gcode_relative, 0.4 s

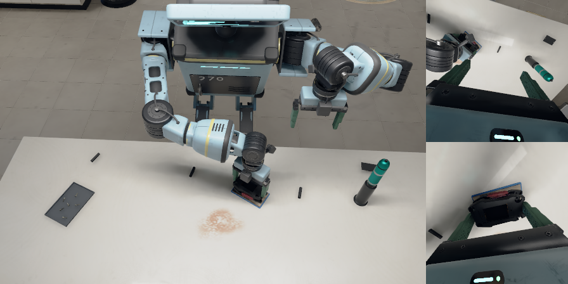R 480 102 50, 2 1 -100, 55 83 1, 103. L 444 265 336, 0 0 -100, 0 100 0, 110. Base. Camera 1127 16 1073, -63 -4 -78, -6 100 0

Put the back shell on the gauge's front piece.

T1 G91 G1 X0.6 Y4.1 Z0.6 A1.5 B-1.1 C1.5 S93.3
